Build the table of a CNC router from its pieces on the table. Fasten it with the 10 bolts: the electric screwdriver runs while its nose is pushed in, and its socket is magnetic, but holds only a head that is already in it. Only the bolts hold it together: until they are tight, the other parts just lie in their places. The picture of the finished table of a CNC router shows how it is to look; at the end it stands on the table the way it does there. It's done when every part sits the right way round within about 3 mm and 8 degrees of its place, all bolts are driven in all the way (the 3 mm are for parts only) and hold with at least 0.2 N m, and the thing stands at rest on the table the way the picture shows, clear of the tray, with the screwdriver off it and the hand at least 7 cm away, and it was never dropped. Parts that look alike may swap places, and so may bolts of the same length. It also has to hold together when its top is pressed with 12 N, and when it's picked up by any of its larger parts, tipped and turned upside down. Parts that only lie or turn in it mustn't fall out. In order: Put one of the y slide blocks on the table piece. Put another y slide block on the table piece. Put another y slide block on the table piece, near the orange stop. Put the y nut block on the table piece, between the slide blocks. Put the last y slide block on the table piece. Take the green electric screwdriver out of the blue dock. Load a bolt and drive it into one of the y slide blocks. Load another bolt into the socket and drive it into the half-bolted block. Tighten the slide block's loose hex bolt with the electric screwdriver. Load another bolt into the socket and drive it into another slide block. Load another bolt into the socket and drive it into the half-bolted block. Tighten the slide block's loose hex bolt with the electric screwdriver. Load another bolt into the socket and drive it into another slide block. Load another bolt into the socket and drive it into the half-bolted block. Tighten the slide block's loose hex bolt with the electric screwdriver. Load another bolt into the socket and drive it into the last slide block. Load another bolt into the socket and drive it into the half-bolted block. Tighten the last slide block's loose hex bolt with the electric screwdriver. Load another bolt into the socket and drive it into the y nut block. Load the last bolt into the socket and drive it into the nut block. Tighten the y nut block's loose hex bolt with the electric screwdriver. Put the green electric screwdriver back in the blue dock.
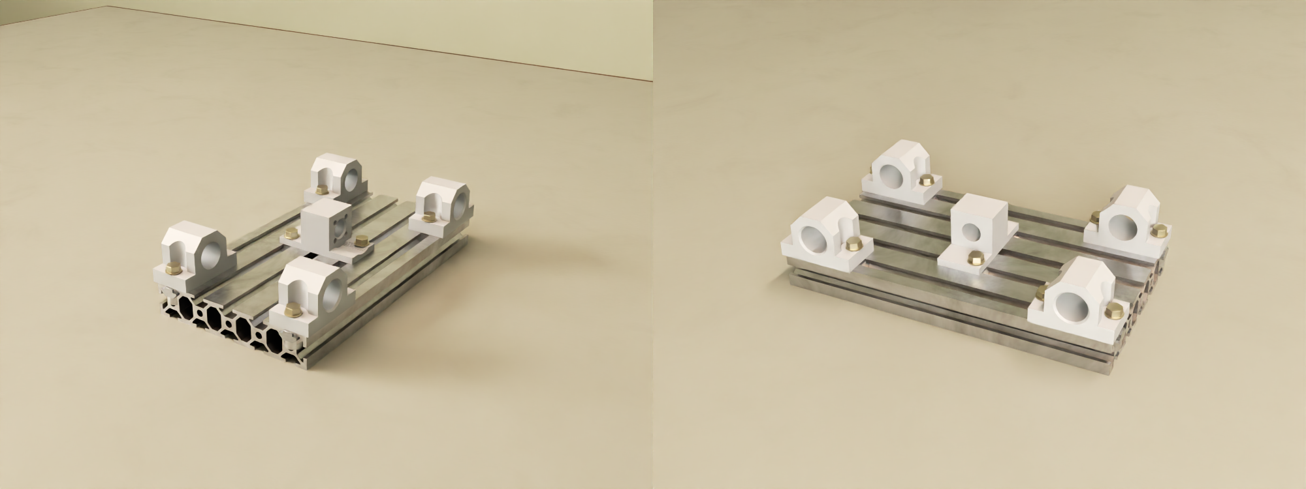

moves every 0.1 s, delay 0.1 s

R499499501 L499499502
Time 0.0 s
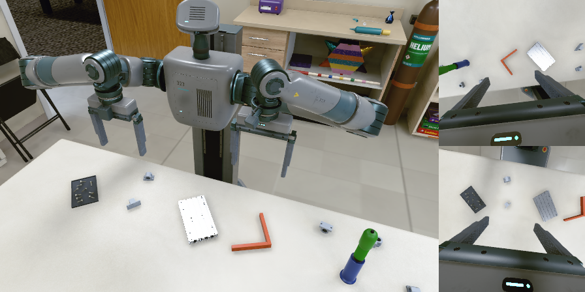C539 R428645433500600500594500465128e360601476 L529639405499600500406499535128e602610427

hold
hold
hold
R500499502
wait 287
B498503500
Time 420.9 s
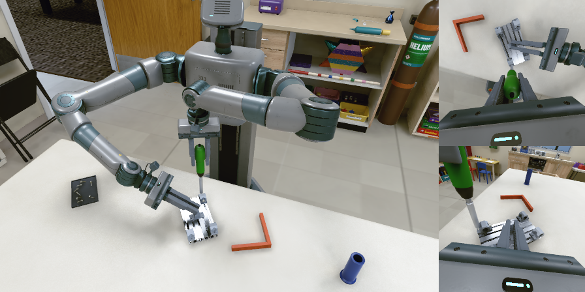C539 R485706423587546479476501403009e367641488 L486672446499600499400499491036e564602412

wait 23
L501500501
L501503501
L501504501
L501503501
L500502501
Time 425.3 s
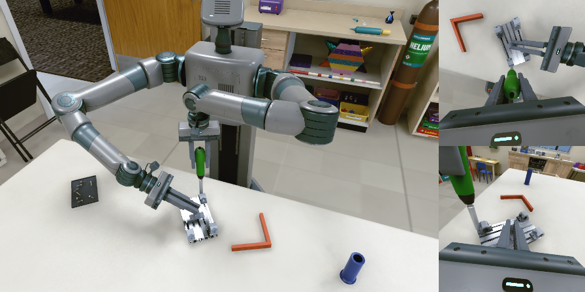C539 R485706423587546479476501403009e367642487 L486675447499600499400499491036e563604411

hold
hold
hold
hold
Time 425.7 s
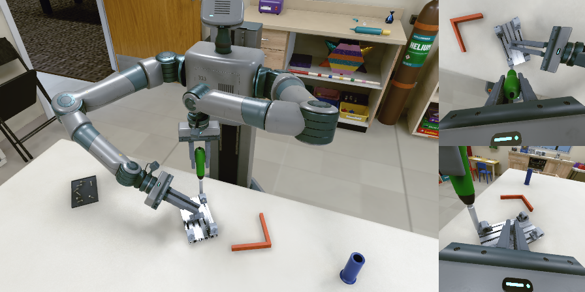C539 R485706423587546479476501403009e367642487 L486676446499600499400499491036e564604411

hold
hold
hold
hold
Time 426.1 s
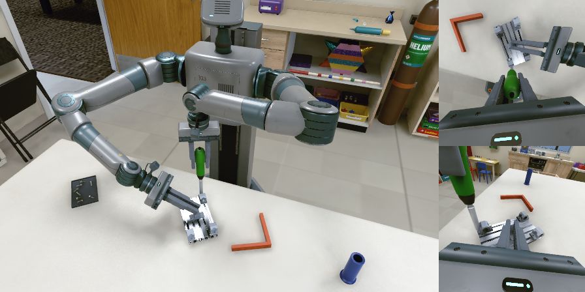C539 R485706423587546479476501403009e367642487 L486676446499600499400499491036e564604411

hold
hold
L501503501
hold
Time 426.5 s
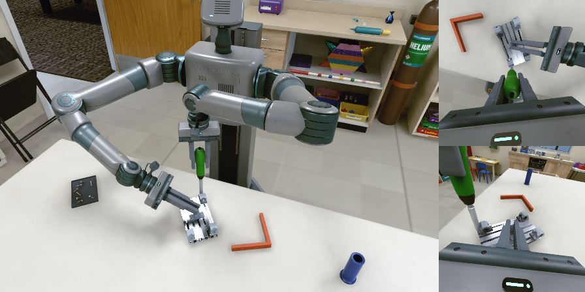C539 R485706423587546479476501403009e367642487 L486676446499600499400499491036e564604411

hold
hold
L501503501
hold
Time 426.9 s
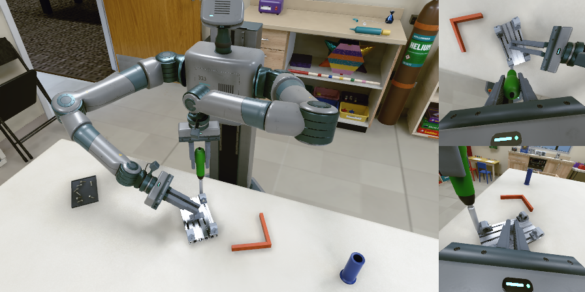C539 R485706423587546479476501403009e367641487 L486676447499600499400499491036e563604411

L502503501
L502503500
R501504501
hold
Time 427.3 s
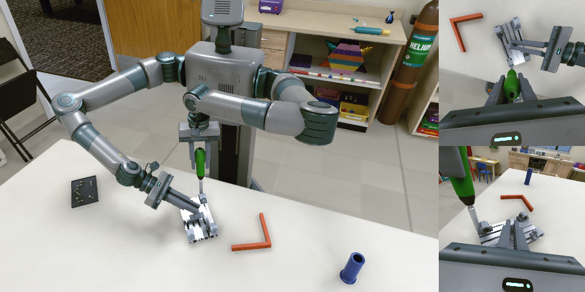C539 R485706423587546479476501403009e367642487 L486676447499600499400499491036e564604411

L501503501
hold
hold
hold
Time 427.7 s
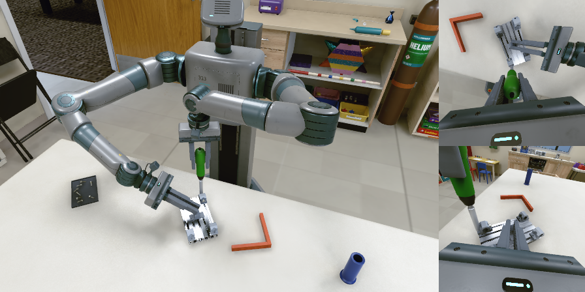C539 R485706423587545479476501403009e367642487 L486676447499600499400499491036e564605411

R500503501
L501503500
hold
L501503501
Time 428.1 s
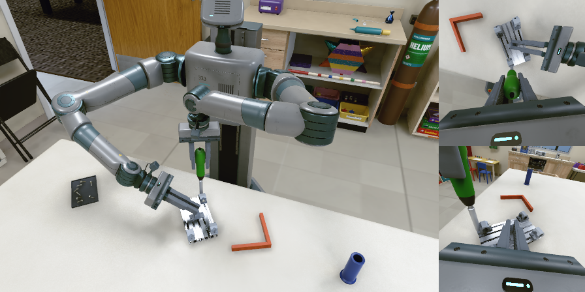C539 R485706423587546479476501403009e367642488 L486676447499600499400499491036e564605411

hold
hold
L502503501
hold
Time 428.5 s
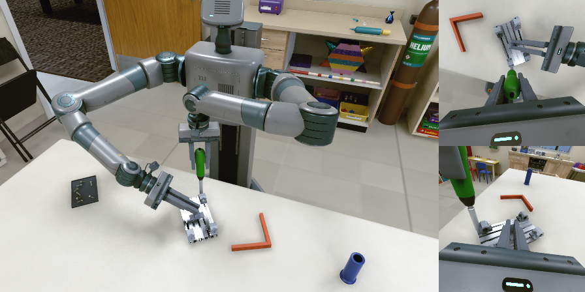C539 R484706423587546479476501403009e367642488 L486677447499600499400499491036e563605411

hold
L501503501
hold
hold
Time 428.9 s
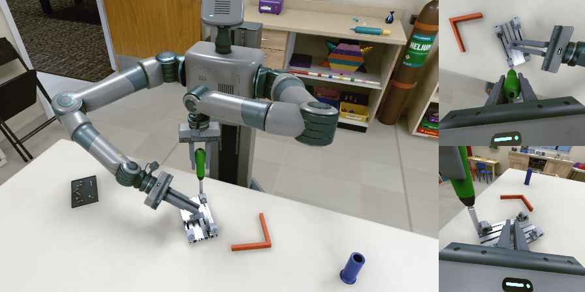C539 R484706423587546479476501403009e367642488 L486677447499600499400499491036e563605411

hold
hold
hold
hold
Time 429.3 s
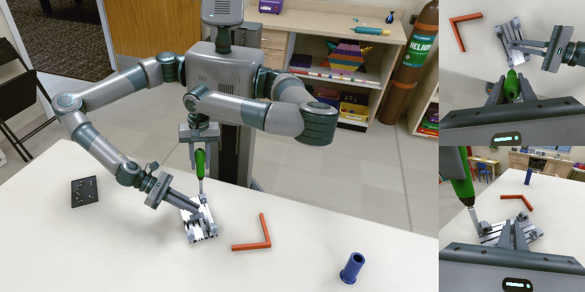C539 R484706423587546479476501403009e367642488 L486677447499600499400499491036e563605411

hold
hold
hold
hold
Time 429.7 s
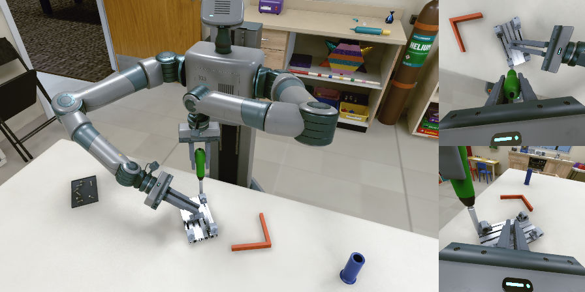C539 R484706423587546479476501403009e367642488 L486677447499600499400499491036e563605411

hold
hold
hold
hold
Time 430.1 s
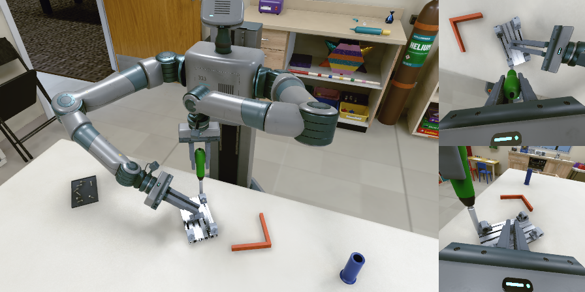C539 R484706423587546479476501403009e367642488 L486677447499600499400499491036e563605411

hold
hold
hold
hold
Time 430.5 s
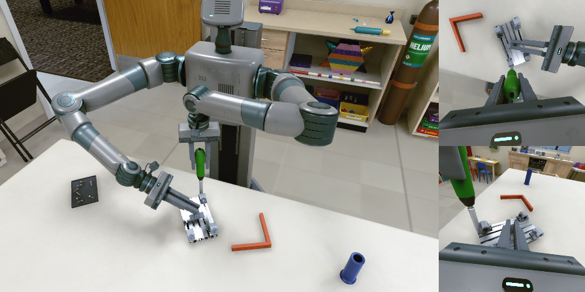C539 R484706423587546479476501403009e367642488 L486677447499600499400499491036e563605411

hold
hold
hold
hold
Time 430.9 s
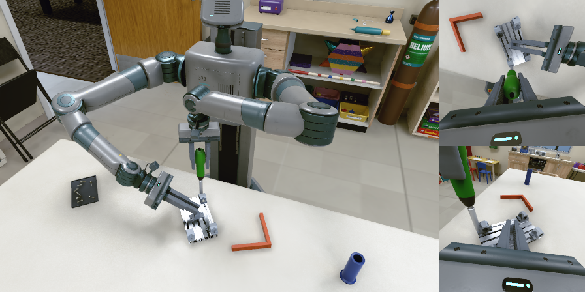C539 R484706423587546479476501403009e367642488 L486677447499600499400499491036e563605411

hold
hold
hold
hold
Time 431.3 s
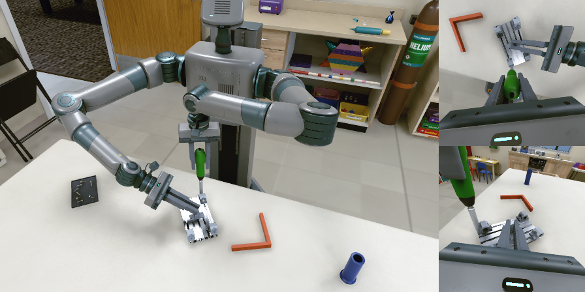C539 R484706423587546479476501403009e367642488 L486677447499600499400499491036e563605411

hold
hold
hold
hold
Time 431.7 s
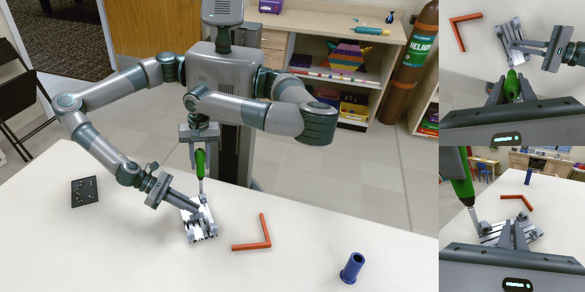C539 R484706423587546479476501403009e367642488 L486677447499600499400499491036e563605411

hold
hold
hold
hold
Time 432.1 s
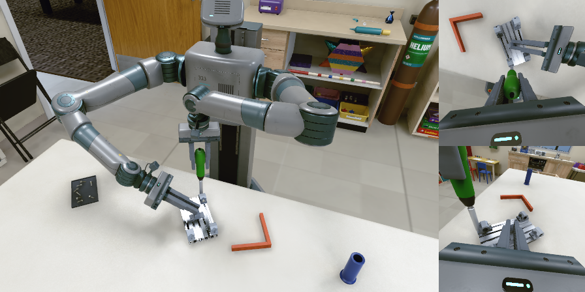C539 R484706423587546479476501403009e367642488 L486677447499600499400499491036e563605411

hold
hold
hold
hold
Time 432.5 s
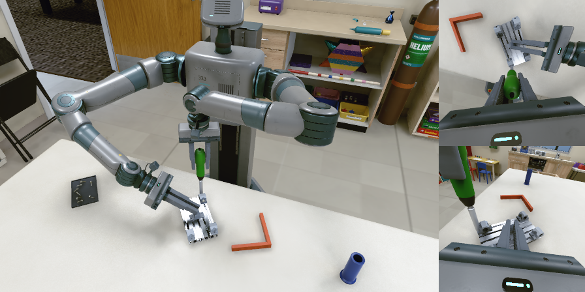C539 R484706423587546479476501403009e367642488 L486677447499600499400499491036e563605411

hold
hold
hold
hold
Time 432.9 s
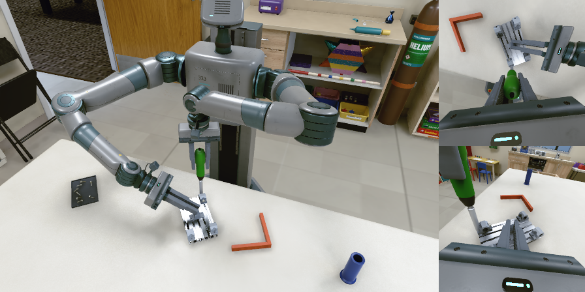C539 R484706423587546479476501403009e367642488 L486677447499600499400499491036e563605411

hold
hold
hold
hold
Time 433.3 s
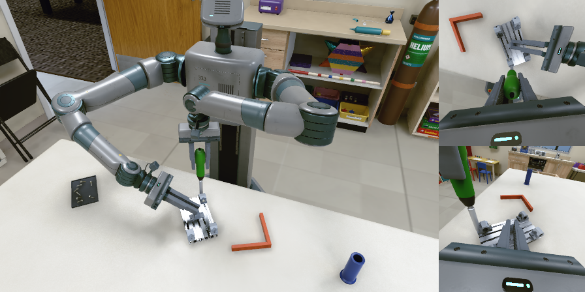C539 R484706423587546479476501403009e367642488 L486677447499600499400499491036e563605411

hold
L501502500
L501499501
L501494501
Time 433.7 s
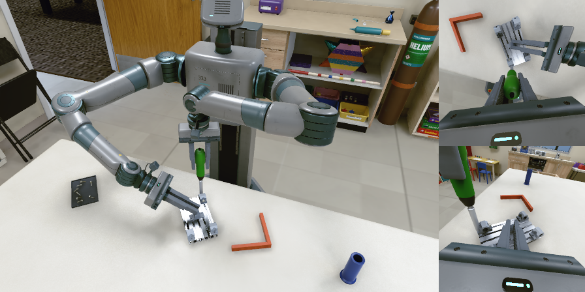C539 R484706423587546479476501403009e367642488 L486677447499600499400499491036e563605411

L501489501
L502485499
L503480496
L504481490
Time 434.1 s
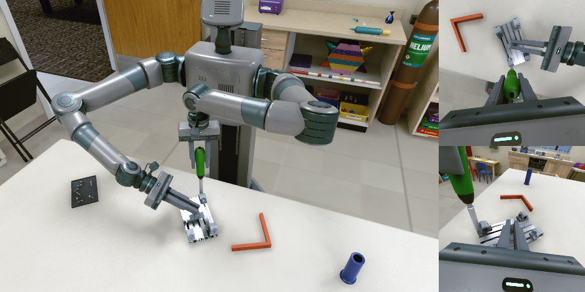C539 R484706423587546479476501403009e367642488 L486673446499600500400499491036e564603412

L506487483
L507493478
L506501481e513504499
L504507487
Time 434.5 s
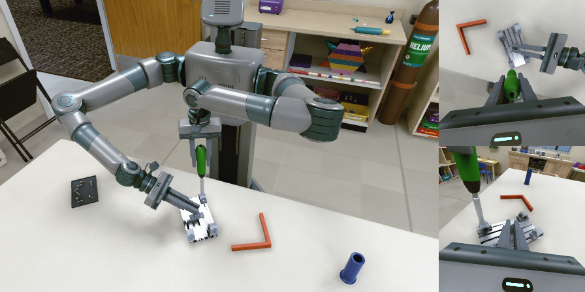C539 R484706423587546479476501403009e367641488 L488670441499600500400499491036e568603412

R501504502 L502509494
L501508498
L501506500
R501503502 L501506501
